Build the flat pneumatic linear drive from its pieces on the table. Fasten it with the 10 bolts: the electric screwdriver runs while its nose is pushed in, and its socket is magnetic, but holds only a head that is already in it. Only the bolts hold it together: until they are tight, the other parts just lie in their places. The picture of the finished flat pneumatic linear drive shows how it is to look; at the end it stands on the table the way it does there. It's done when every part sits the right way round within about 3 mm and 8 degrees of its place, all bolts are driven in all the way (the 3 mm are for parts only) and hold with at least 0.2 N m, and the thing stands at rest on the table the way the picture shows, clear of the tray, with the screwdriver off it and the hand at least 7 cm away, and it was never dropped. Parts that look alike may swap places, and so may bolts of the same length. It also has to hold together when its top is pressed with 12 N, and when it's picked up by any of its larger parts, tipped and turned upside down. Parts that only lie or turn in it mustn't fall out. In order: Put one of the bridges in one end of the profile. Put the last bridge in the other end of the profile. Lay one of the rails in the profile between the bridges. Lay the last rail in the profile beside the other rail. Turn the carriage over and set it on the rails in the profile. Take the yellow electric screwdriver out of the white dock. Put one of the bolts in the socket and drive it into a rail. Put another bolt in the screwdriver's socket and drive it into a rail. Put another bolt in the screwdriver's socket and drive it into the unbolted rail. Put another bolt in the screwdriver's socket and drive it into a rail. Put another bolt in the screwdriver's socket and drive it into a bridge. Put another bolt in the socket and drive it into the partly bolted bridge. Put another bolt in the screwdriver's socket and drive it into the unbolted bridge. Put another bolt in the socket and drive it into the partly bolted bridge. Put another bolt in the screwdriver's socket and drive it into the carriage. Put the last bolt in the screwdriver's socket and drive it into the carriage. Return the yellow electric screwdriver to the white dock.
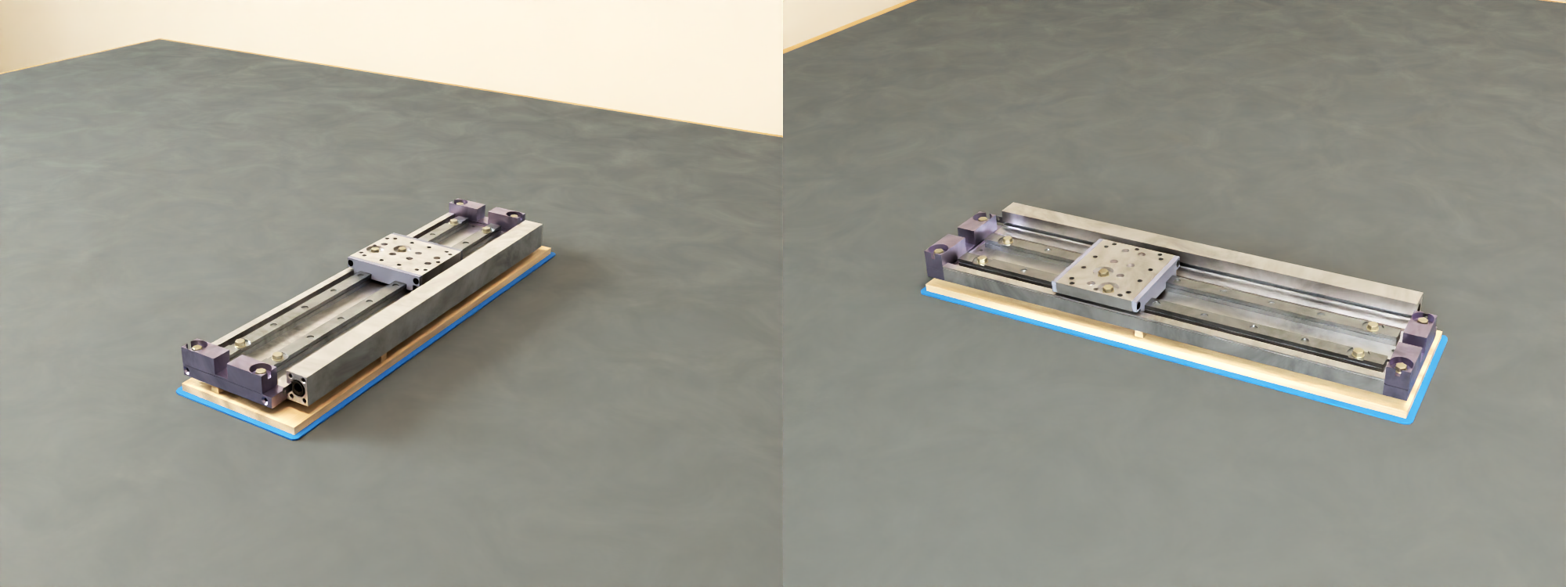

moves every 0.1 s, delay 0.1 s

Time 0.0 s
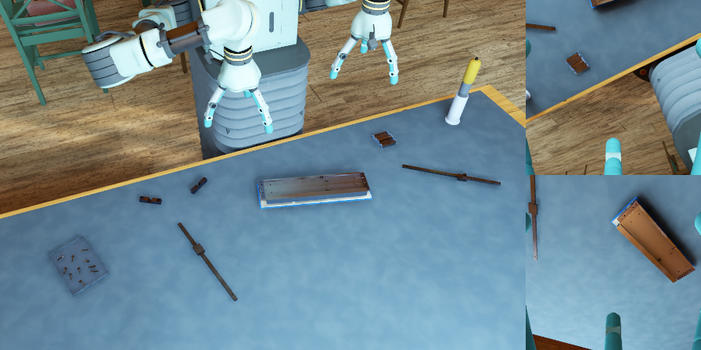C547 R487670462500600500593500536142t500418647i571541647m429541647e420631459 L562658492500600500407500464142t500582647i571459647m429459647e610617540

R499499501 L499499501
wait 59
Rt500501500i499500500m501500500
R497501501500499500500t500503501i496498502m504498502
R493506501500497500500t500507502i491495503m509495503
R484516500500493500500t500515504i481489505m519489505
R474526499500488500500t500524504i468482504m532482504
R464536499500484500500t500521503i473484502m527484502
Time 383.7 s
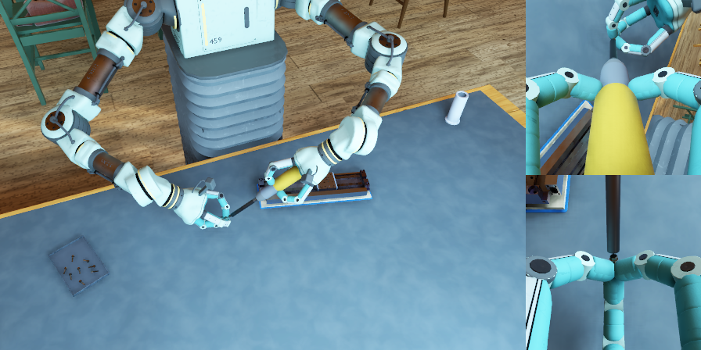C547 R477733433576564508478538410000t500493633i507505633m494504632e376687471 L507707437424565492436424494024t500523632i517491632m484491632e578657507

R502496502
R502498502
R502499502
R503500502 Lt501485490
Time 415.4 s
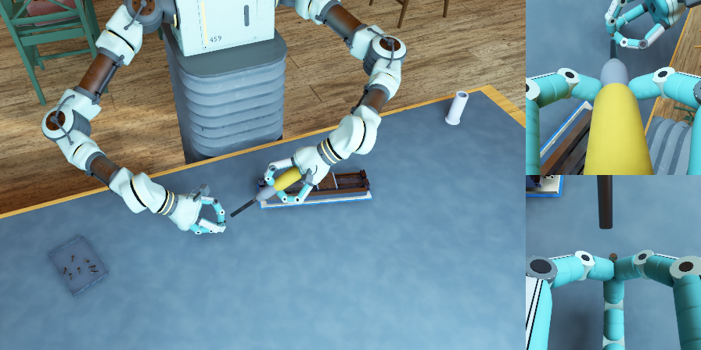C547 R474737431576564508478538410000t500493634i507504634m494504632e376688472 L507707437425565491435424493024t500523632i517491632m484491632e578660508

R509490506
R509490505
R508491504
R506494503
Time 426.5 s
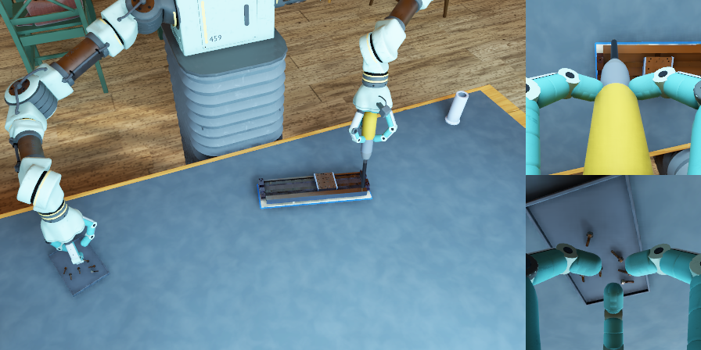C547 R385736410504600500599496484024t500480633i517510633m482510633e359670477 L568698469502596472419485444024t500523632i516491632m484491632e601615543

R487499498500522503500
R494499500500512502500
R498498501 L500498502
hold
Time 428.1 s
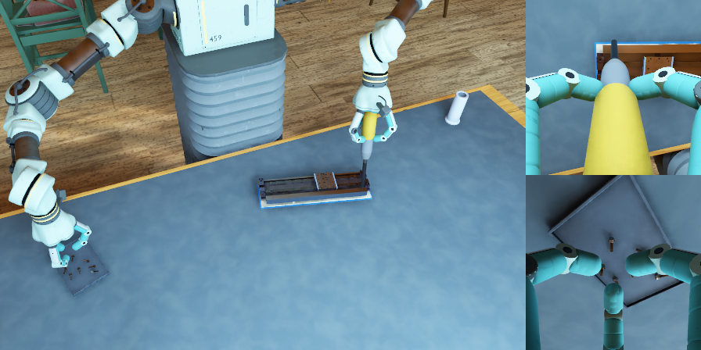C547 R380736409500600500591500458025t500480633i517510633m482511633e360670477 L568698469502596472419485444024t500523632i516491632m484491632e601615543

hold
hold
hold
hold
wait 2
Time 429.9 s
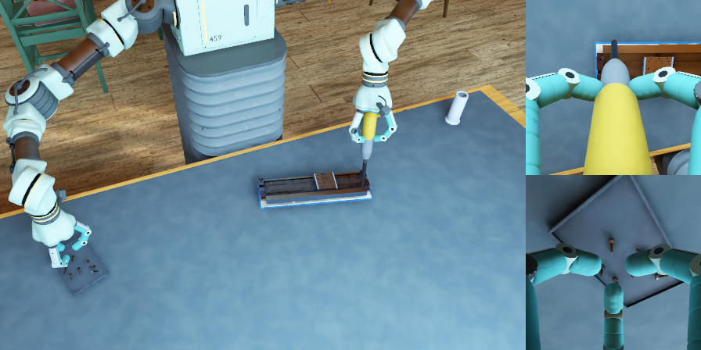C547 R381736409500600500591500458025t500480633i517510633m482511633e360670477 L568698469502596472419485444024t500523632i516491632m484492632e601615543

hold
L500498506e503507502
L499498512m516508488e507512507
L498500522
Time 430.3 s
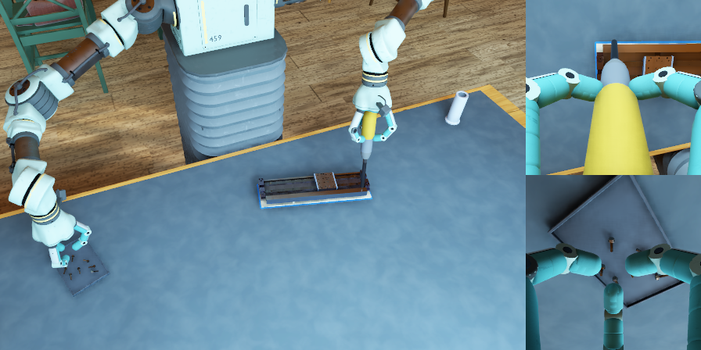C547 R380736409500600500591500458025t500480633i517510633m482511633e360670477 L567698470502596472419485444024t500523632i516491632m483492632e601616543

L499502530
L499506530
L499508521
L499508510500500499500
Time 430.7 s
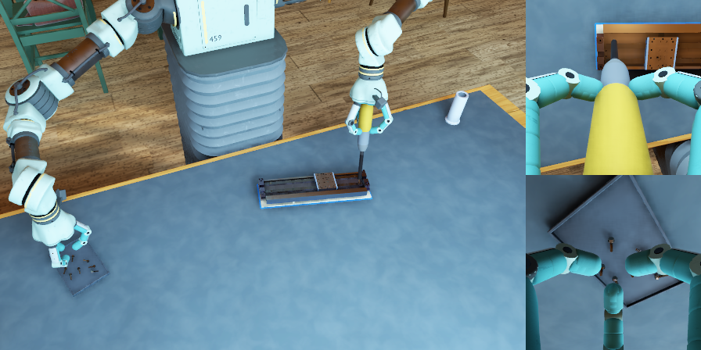C547 R381735409500600500591500458025t500480633i517510633m482511633e360670477 L567699479502596471419485444024t500523632i516491632m484492632e605619550

L500506503
L500503501
hold
hold
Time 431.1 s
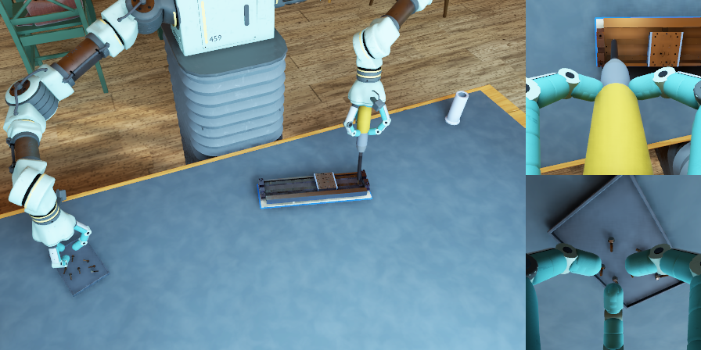C547 R381736409500600500591500458025t500480633i517510633m482511633e360670476 L567702480503596472419485444024t500523632i516491632m484492632e606621550

hold
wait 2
R500499501
L500499501
L500500500
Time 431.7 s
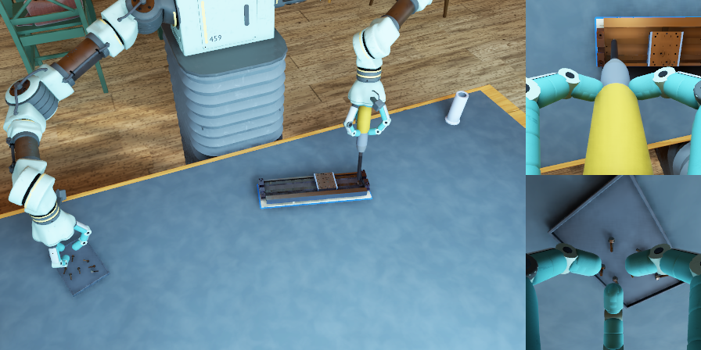C547 R380736409500600500591500458025t500480633i517510633m482511633e360670476 L567702481502596472419485444024t500523632i516491632m484492632e606621550

L502500501
L503500501
hold
L500499502
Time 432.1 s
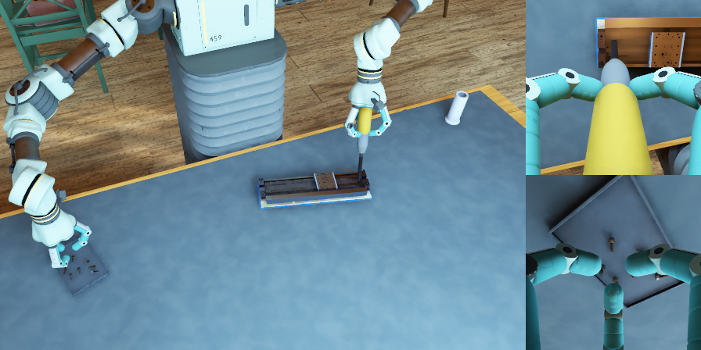C547 R380736409500600500591500458025t500480633i517510633m482511633e360670476 L567703480502596472419485444024t500523632i516491632m484492632e606621550

L497499502
L495499502
hold
Li481513482
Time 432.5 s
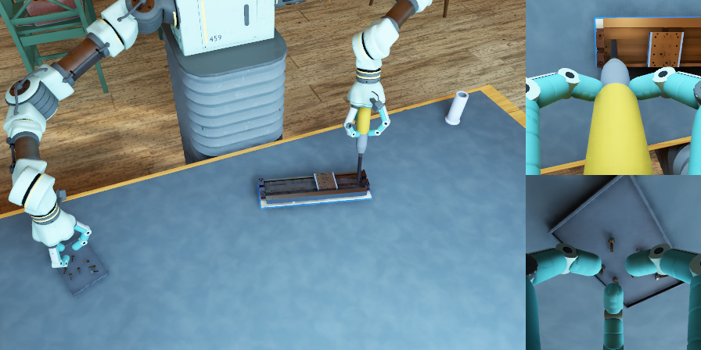C547 R380736409500600500591500458025t500480633i517510633m482511633e360670476 L566703480503596471419485444024t500523632i517491632m484491632e606621550

L502498503
L505498504i480514482
Li480514481
L502499503
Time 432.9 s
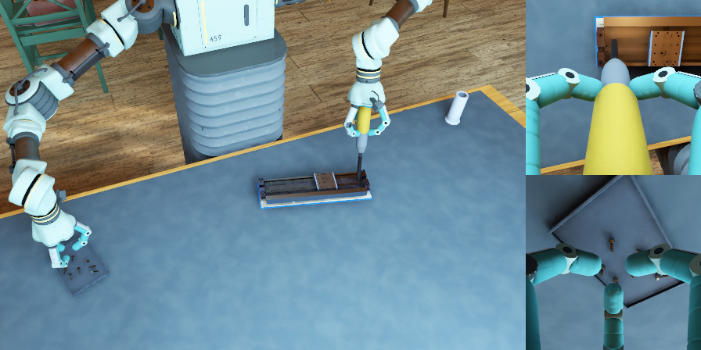C547 R380736409500600500591500458025t500480633i517510633m482511633e360670476 L567703481503596471419485444024t500523632i516491632m484492632e606621550

L497499502
L495499501
L495498501i480513482
L498499502
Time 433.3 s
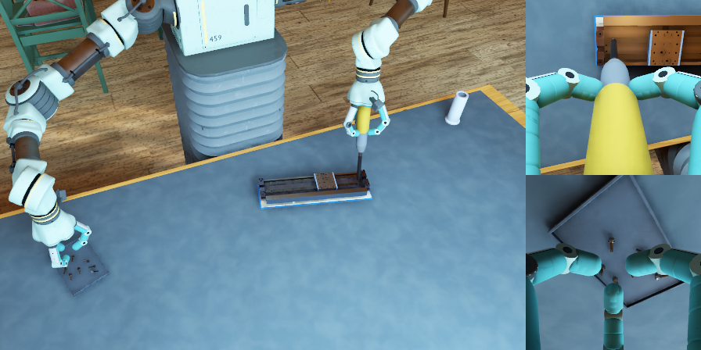C547 R380736409500600500591500458025t500480633i517510633m482511633e360670476 L566703481503596471419485444024t500523632i517491632m484491632e606621550

L501499503i480514481
L504498504
L503498503
L501498501
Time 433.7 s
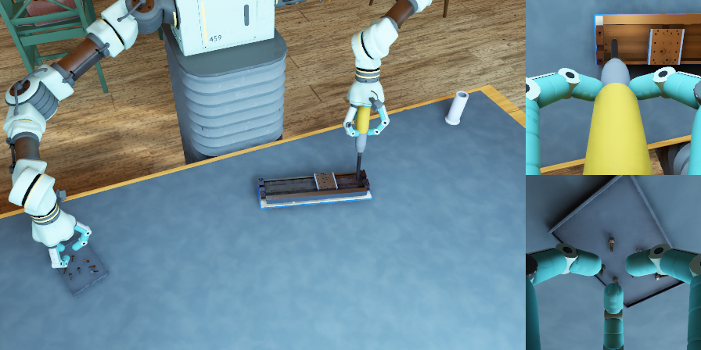C547 R380736409500600500591500458025t500480633i517510633m482511633e360670476 L567703482503596471419485444024t500523632i516491632m484492632e606621551

L500497495504500501500
L501496489508500501500
L502495485511500501500
L502496484511500501500
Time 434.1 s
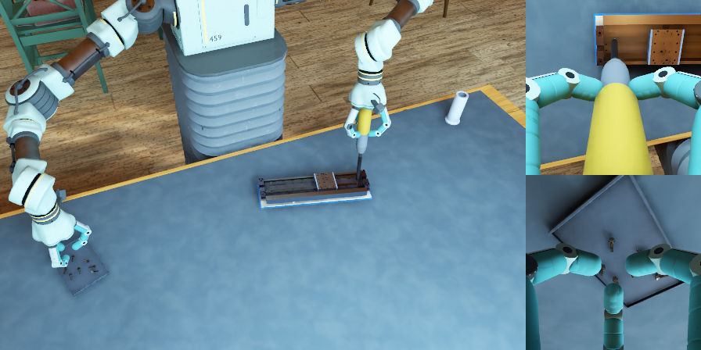C547 R380736409500600500591500458025t500480633i517510633m482511633e360670476 L567703479501597477419488443024t500523632i516491632m484492632e605621548

L502496485511500501500
L502497485511500501500
L502497485510500501500
L502498486509500501500
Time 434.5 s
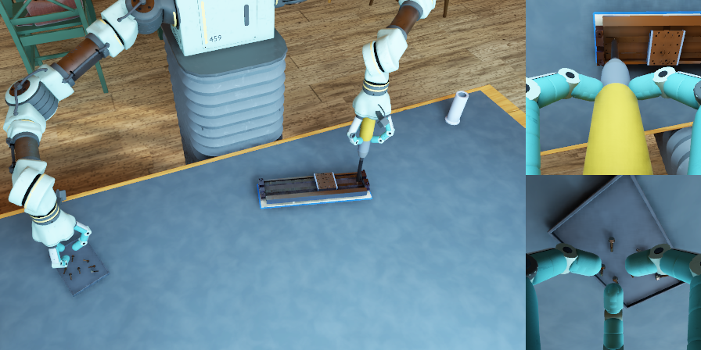C547 R380736409500600500591500458025t500480633i517510633m482511633e360670476 L568702474500600491419495442024t500523632i516491632m484492632e600619539

L501498491506500501500
hold
hold
hold
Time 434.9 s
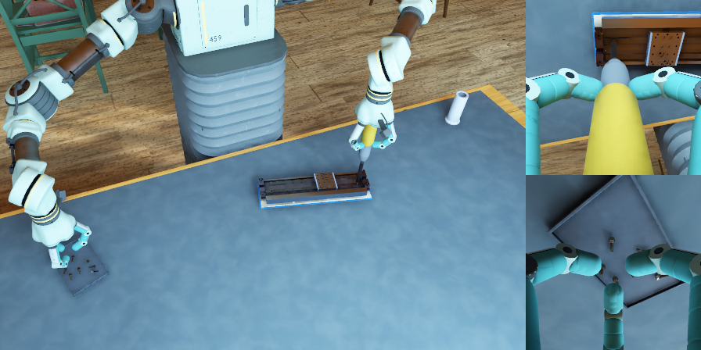C547 R380736409500600500591500458025t500480633i517510633m482511633e360670477 L568702470499600499419498442024t500523632i516491632m484491632e596619532

hold
hold
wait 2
L501501501
L501503501
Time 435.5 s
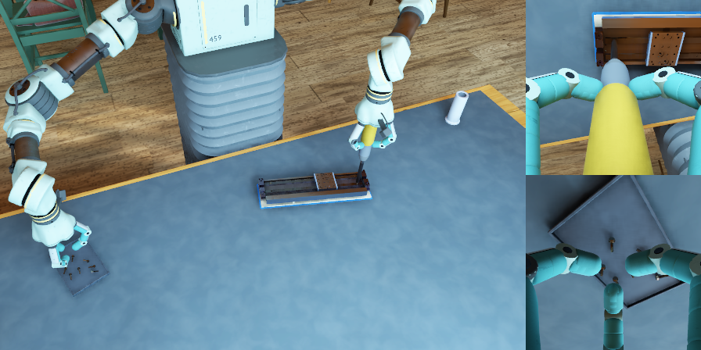C547 R380736409500600500591500458025t500480633i517510633m482511633e360670477 L568702470499600498419498441024t500523632i516491632m484492632e596618532

L500505501
L500504501
L500504502
Li480513482
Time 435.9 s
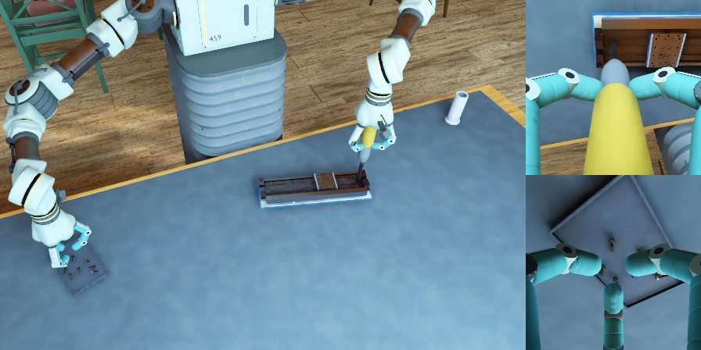C547 R380736409500600500591500458025t500480633i517510633m482511633e360670477 L568704470499600498419498441024t500523632i516491632m484491632e596619531

L501503502500500500500
L501504501
Li480514481
hold
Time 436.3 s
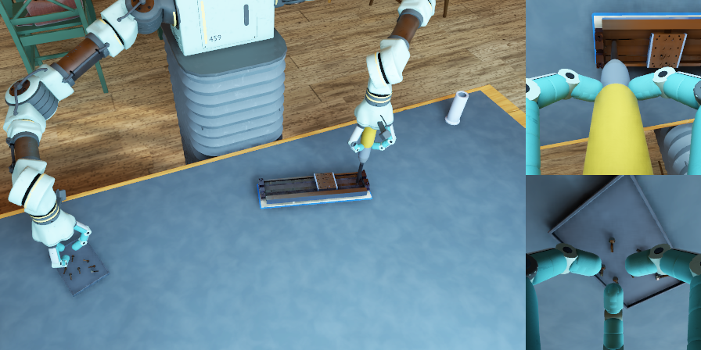C547 R380736409500600500591500458025t500480633i517510633m482511633e360670476 L568704470499600498419498441024t500523632i516491632m483492632e596620531

L501503502
hold
Li480514482
L500503502
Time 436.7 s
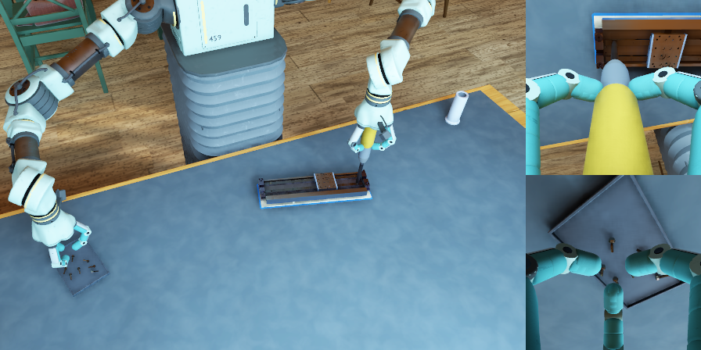C547 R380736409500600500591500458025t500480633i517510633m482511633e360670476 L568704470499600499419498441024t500523632i516491632m483492632e596620531

hold
Le504514499
R500501501t500501500i499500500m501499500 L501503502
R500505501 L501504502i481514482
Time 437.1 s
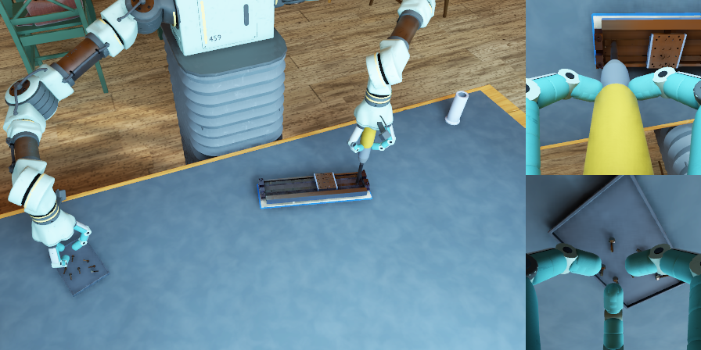C547 R380736409500600500591500458025t500480633i517510633m482511633e360670476 L568704470499600499419499441024t500523632i516491632m483492632e597621531

R500512501500499500500t500502499i498499499m502499499 L501504502i480514482
R500519500t500506497i493496496m507496496 L500504502i480514481
R499521500t500509495i489493493m511494493 L500504502
R500518500t500511493i485491489m515492489 Li480514482
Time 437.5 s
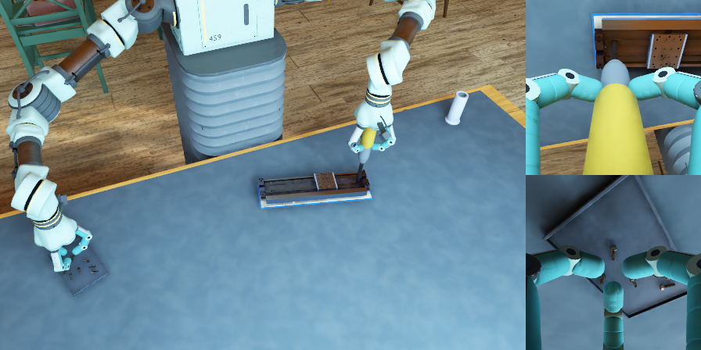C547 R380741409500600500591500459015t500484631i513508630m486508630e361672476 L568704470499600498419498441024t500523632i516491632m483492632e597623532

R500511500t500508496i490494493m511494493 L501504502i481514482
R500506501t500494505i507505507m494504507 L501504502
R500502501 Li480515481
Rm493504505
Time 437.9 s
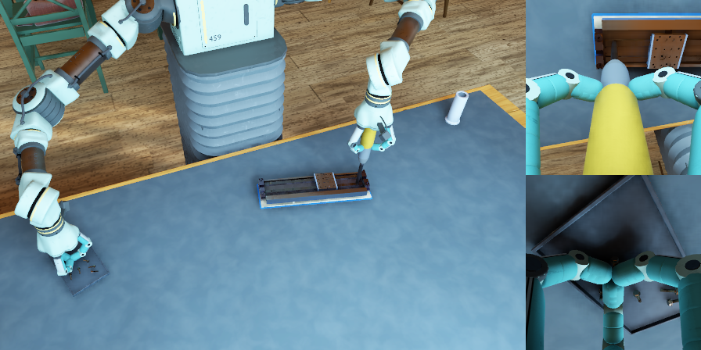C547 R380746408500600500591500459005t500488630i508505628m491505630e362675476 L568705470499600498419498441024t500523632i516491632m483492632e598623532

Ri506503505 L500504502i480514482
Rt500504501i498498501m503498501
R501501501m503498501 L500505501
Rt500504501i497498501m504498501
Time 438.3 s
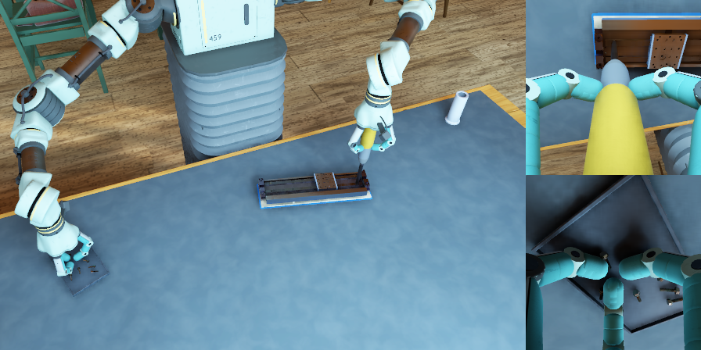C547 R380746409500600500591499458010t500487632i511507632m489506632e362675476 L568705470499600498419498441024t500523632i516491632m483492632e598623532

Rt500504501i496498501m504498501
R500500501t500504501i496498501m504498501
R500498501t500504500i496498500m504498500
R500493502t500501500i499500500m501500500
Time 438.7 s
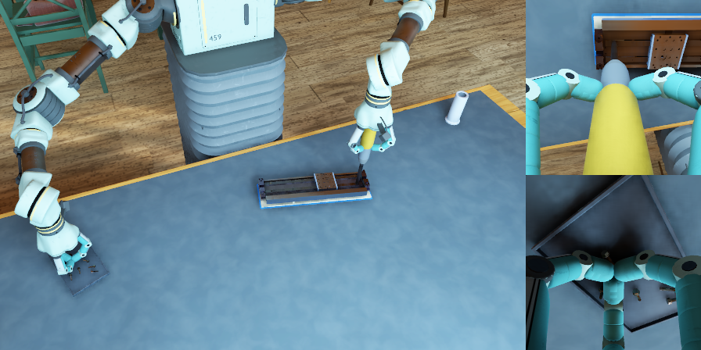C547 R380745408500600500591499459000t500492633i507504633m493504633e363675476 L568705470499600498419498441024t500523632i516491632m483492632e597623531

R500485502t500505496i493495494m508495494
R500479501t500510492i486492488m514492488
R500478501t500514489i482489483m518489483 L501504503
R501484502t500513490i482490484 Li481515482
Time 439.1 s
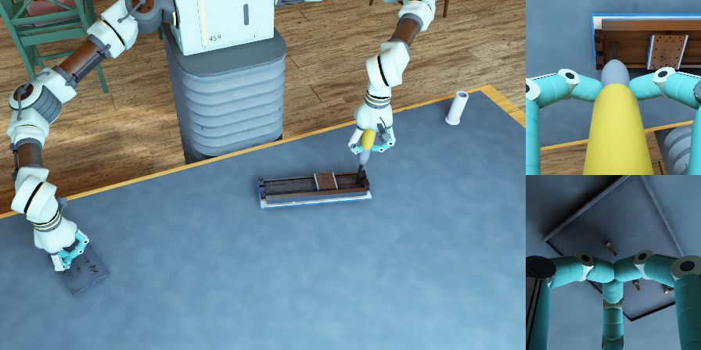C547 R380741408500600500591500458000t500494632i506503632m494503632e361672476 L568705470499600499419499441024t500523632i516491632m483492632e597623531

Rt500512491m516490485
hold
hold
L500504502
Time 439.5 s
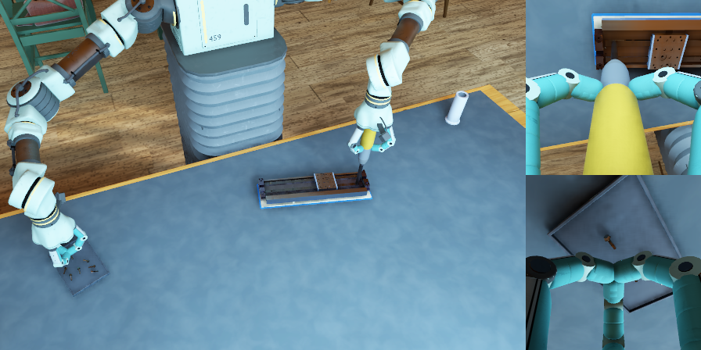C547 R380738409500600500591500459000t500494631i506503632m495503632e360671476 L568705470499600498419498441024t500523632i516491632m483492632e598623531

R501498501
hold
L501504502
hold
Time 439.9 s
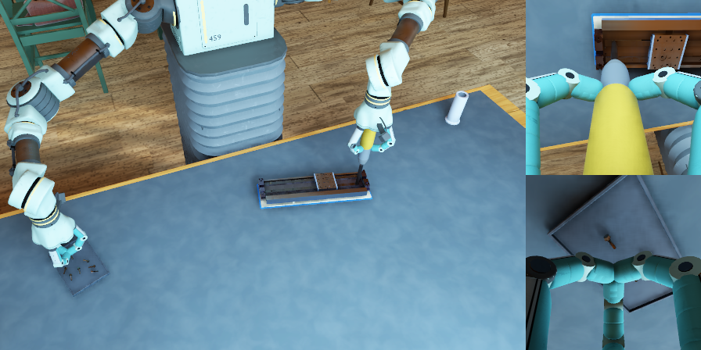C547 R380738409500600500591500459000t500494631i506503632m495503632e360671476 L568706470499600498419498441024t500523632i516491632m484492632e598623531

L501505502
Li480515481
L500504503m519504488
Li484515484m518506488
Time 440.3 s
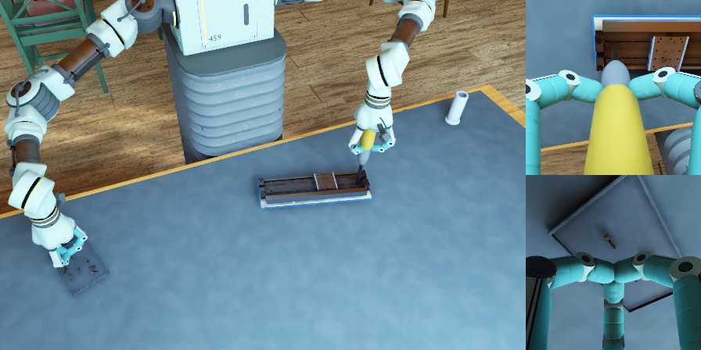C547 R380738409500600500591500459000t500494631i506503632m495503632e360671476 L568706470499600498419498441024t500523632i515491632m482492632e598623531

hold
hold
Li482515483
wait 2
Le501509498
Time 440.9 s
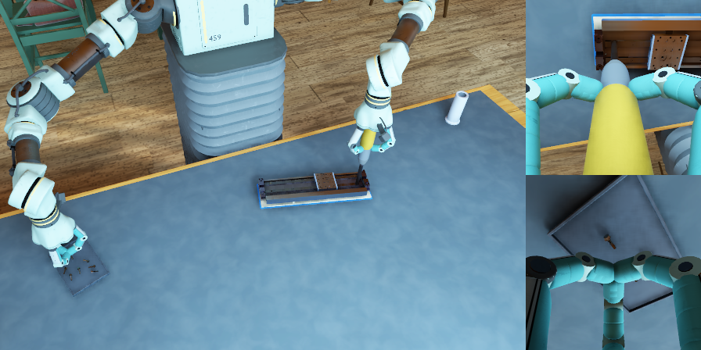C547 R380738409500600500591500459000t500494631i506503632m495503632e360671476 L568706470499600498419498441024t500523632i516491632m483491632e598623531

hold
L501505502
hold
hold
hold
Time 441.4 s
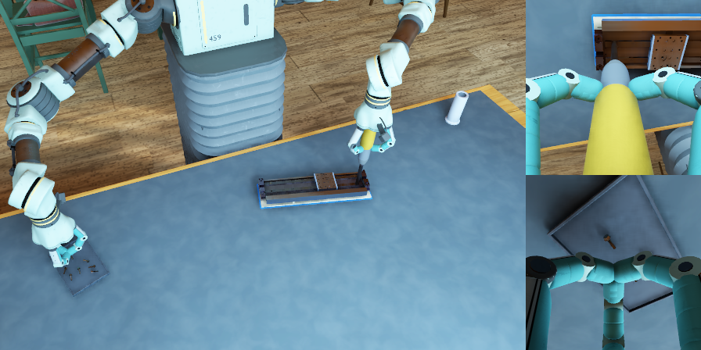C547 R380738409500600500591500459000t500494631i506503632m495503632e360671476 L568706470499600498419498441024t500523632i516491632m483491632e598625532

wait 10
Ri484491485
R501498501500498500500t500510493i487492488m514492488
R501498502500495500500t500511492i485491486m516491486
R501497502500489500500t500509493i487493488m513492488
R500496503499484500500t500504497i493496495m507496495
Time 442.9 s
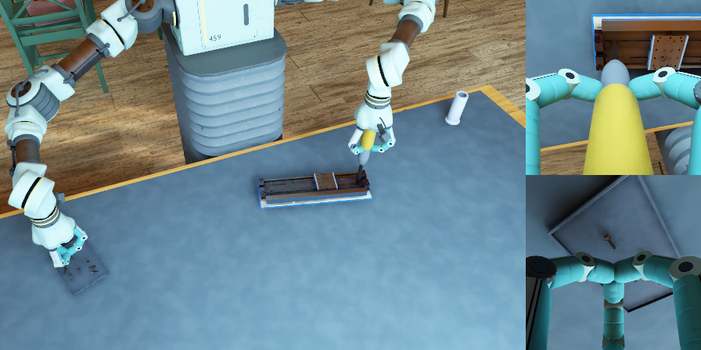C547 R380738409500600500592500461000t500494631i506503632m495503632e360671476 L568706470499600498419498441024t500523632i516491632m483491632e598625532

R500495503499478500500t500491501i507504500m493504500
R500494504500473500500t500494501i505503501m495503501
R501495504500472500500t500491502i508505501m492505501
R501495504500475500500t500496501i504502501m496502501
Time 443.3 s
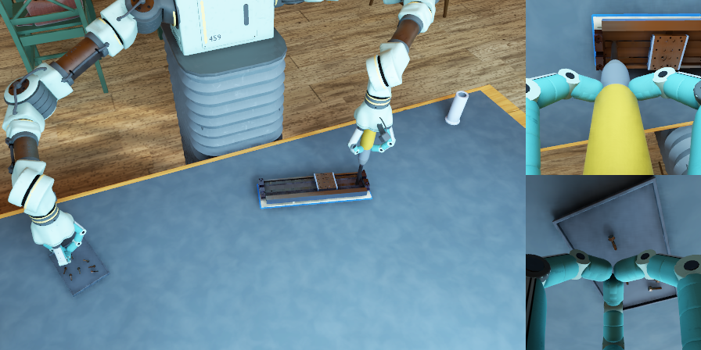C547 R380737409500600500599500485006t500488632i509505632m491505632e359669477 L568706470499600498419498441024t500523632i516491632m483491632e598625532

R500496504500481501500t500492500i508504500m492504500
R500496503500487501500
R501497502500492500500t500495500m495503500
Rt500498500
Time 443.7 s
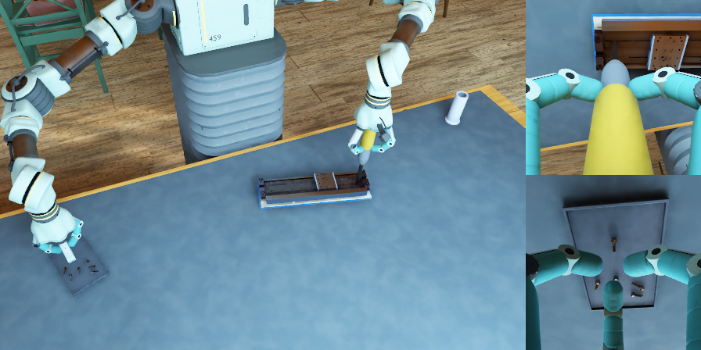C547 R379736410500600500599500512023t500480633i517509633m483509633e358668477 L568706470499600498419498441024t500523632i516491632m483491632e598625532

Ri501501500
hold
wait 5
Rt500501500i499499500m501499500
R501502501500501500500t500503499i497498499m503498498
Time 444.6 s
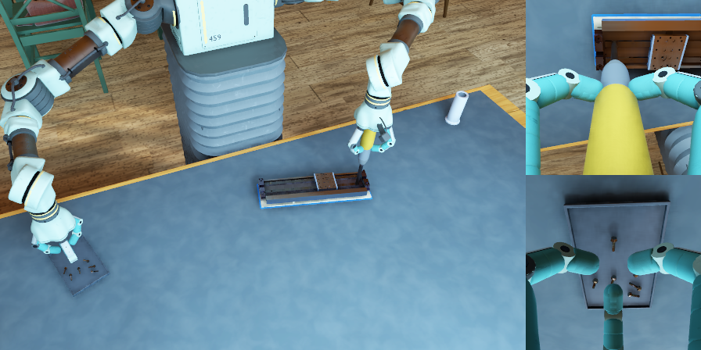C547 R380736411500600500599500515028t500478633i519511633m481511633e358667477 L568706470499600498419498441024t500523632i516491632m483491632e598625532

R501508502500502500500t500505498i494497497m506497497 Lm517507488
R500515502500503500500t500508496i490495494m510494494
R500519501500503500500t500509495i488493492m512493492
R500519501499503500500t500507497i492495495m509495495
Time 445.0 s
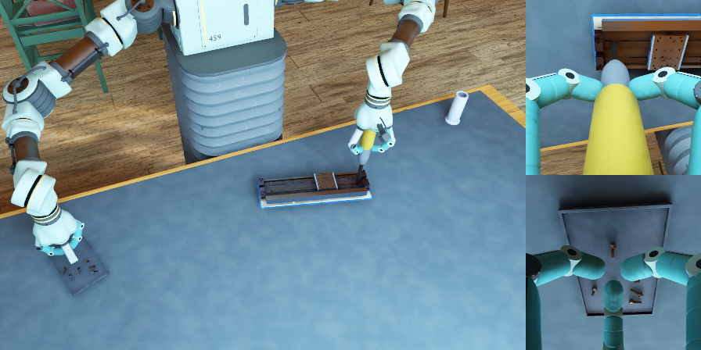C547 R380740411500600500599500513011t500485630i511507628m489506629e358669477 L568706470499600498419498441024t500523632i516491632m483491632e598625532

R501515500t500495504i506504506m493504506
R501510501
R502506501i507504505
R501503501500500501500
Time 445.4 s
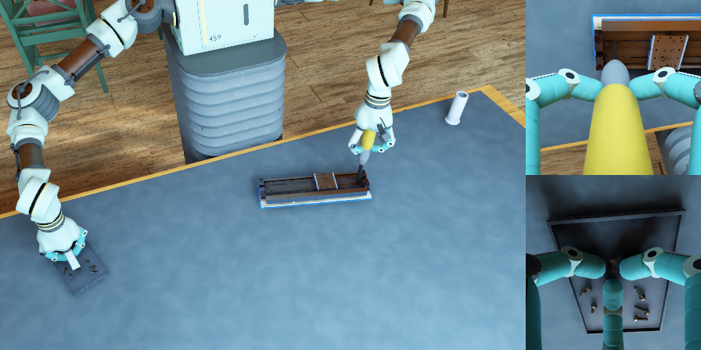C547 R380745410501600499599500510017t500483632i514508632m486508632e360672477 L568706470499600498419498441024t500523632i516491632m483491632e598625532

hold
Ri502501501
Rt500499501
Rt500502501i500500501m501500501
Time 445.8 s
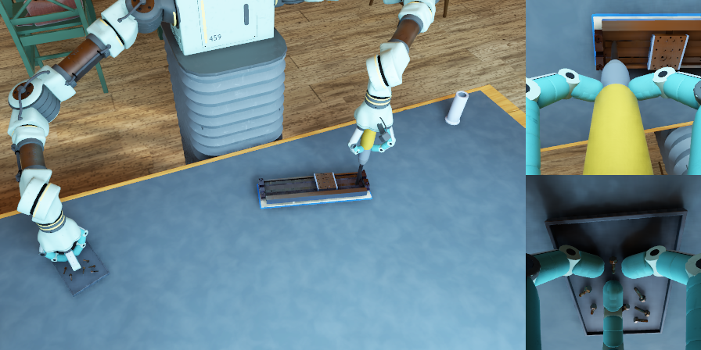C547 R380746410500600499599500510018t500482632i514508632m485508632e360672477 L568706470499600498419498441024t500523632i516491632m483491632e598625532

Rt500504501i497498501m504498501
Rt500504501
Rt500504500i496498500m504498500
Rt500504500i496498500m504498500
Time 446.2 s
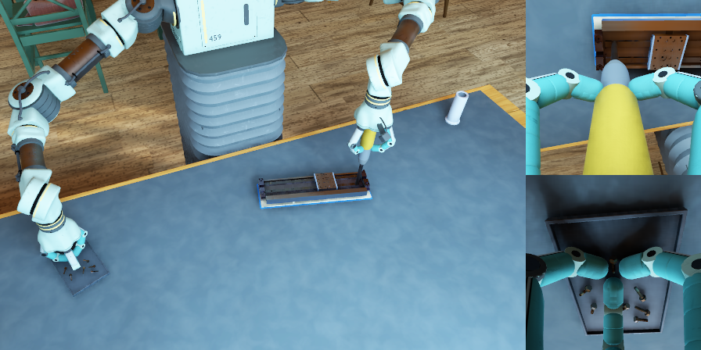C547 R380745410500600499599500510011t500487632i512507632m489506632e360672477 L568706470499600498419498441024t500523632i516491632m483491632e598625532

R500500502t500504500m504498500
R500498502t500504501i497498501m504498501
R500495502t500504501i497498501m504498501
R500490501t500504500i496498500m504498500
